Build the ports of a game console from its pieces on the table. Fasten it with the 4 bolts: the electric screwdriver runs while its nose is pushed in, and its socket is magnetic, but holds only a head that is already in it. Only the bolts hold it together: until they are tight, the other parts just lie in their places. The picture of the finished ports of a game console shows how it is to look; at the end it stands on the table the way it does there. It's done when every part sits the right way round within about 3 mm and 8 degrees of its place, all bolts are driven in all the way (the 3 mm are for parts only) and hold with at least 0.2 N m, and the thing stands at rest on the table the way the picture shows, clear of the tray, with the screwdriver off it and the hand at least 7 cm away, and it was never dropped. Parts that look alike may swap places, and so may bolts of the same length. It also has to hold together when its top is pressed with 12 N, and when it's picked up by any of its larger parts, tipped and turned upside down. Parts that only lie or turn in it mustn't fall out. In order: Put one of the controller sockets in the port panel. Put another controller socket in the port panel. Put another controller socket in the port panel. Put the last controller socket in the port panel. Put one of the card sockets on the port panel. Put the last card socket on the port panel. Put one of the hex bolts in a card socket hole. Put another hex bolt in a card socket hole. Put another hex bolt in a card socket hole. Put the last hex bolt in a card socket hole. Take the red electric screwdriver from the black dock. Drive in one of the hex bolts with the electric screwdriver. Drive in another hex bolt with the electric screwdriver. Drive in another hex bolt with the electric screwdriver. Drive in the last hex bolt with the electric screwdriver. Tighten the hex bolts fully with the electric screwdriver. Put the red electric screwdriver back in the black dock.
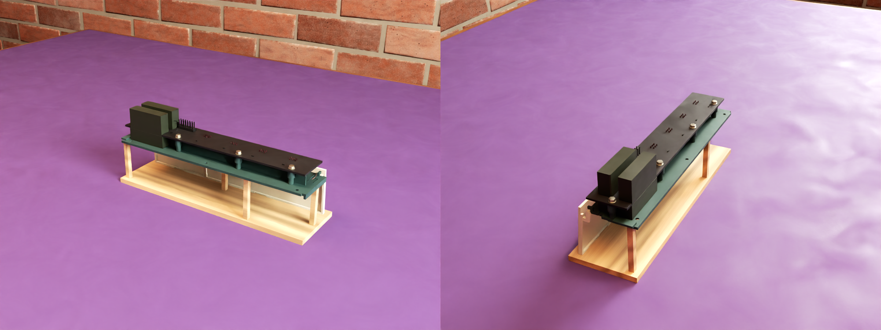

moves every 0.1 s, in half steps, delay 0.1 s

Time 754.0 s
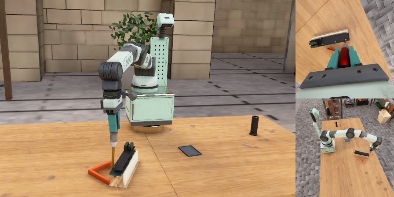C515 R473612549507600500479501402030e488546628

R500522500500500500500
R498524500
R498524500
hold
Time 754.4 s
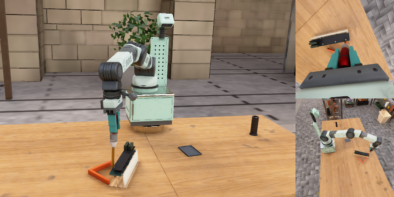C515 R473612549507600500479501402030e488546628

hold
hold
hold
hold
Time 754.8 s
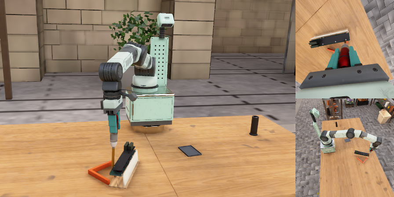C515 R473612549507600500479502402030e488547628

hold
R498524500
R500526500
hold
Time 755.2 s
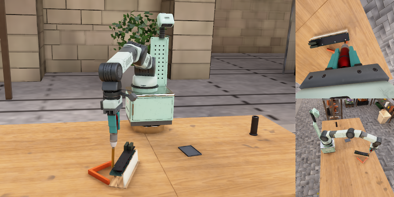C515 R473613549507600499479501402030e488546628

R500526500
R498528500
hold
R498526498
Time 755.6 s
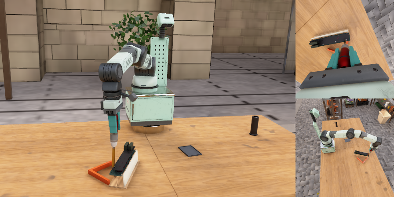C515 R473613549508600500480502402030e488547628

hold
hold
R498526500
hold
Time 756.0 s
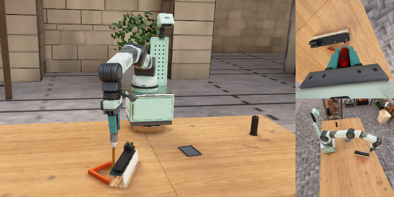C515 R473613550508600501480502402030e488547628

R498526498
hold
hold
hold
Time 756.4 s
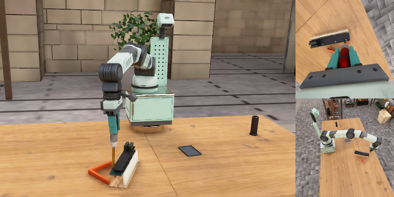C515 R473613549507600500479502402030e488547628

hold
hold
hold
R500524500
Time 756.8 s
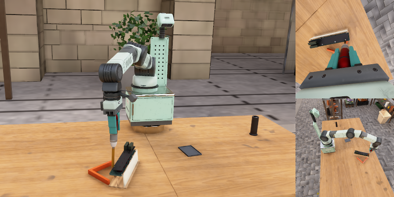C515 R473613549507600500479502402030e488547628

R500526500
hold
R500526500
R500526500
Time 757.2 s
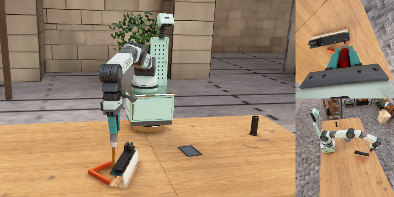C515 R473614549507600500479501402029e488546628

hold
hold
hold
R500526500
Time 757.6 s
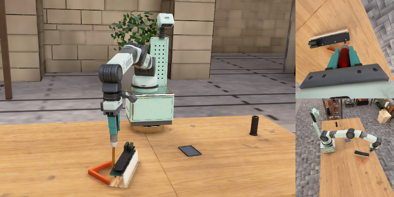C515 R473614549507600500479502402030e488547628

hold
hold
hold
R498526498
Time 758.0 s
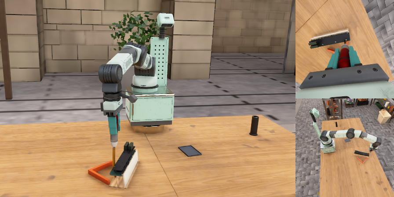C515 R473614550508600501479502402030e488547628

hold
R500526498
R500498498498500500500
R500498500500500500500
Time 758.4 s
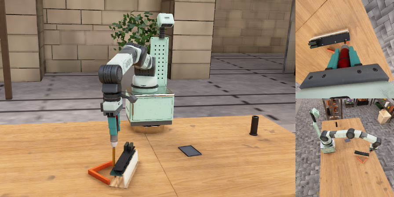C515 R473614550507600500479502402030e488547628

hold
hold
hold
hold
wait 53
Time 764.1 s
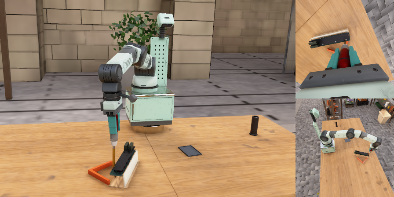C515 R473614549508600500479502402030e488547628

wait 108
R498502500
R500496500
R500492500
R500486502
R500480504
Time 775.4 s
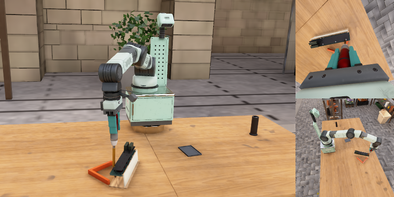C515 R473613550508600500479502402030e488547628

R500478506
R502478506
R500480506
R500486504
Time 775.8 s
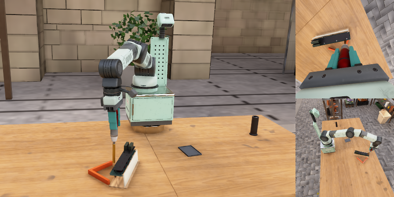C515 R473609551507600500479502402030e488544629

R500492502
hold
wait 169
R502500498
R502502494
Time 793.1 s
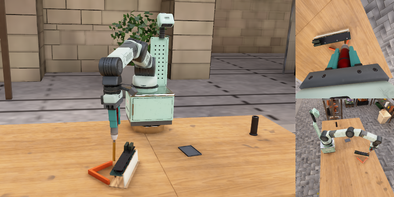C515 R473608551507600500479502402030e488542630

R504508492498500498500
R502514490
R502516490498500498500
R502516492
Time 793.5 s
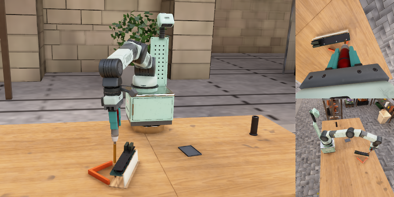C515 R473609549508600499479501402030e488545629

R500512496
R500508498
R500502500
R500502500
